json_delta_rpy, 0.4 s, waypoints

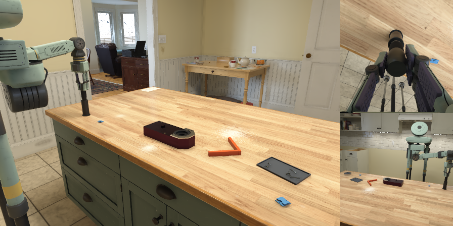R 630 418 935, 0 -1 -100, 50 -87 1, 30. Base. Camera 3 -878 1222, 69 65 -32, 68 -73 -1

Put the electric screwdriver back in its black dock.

{"arm": {"position": {"x": 0.0, "y": 0.0, "z": -4.0}, "rotation": {"roll": -0.1, "pitch": -0.1, "yaw": 0.0}, "grip": 0.00}}
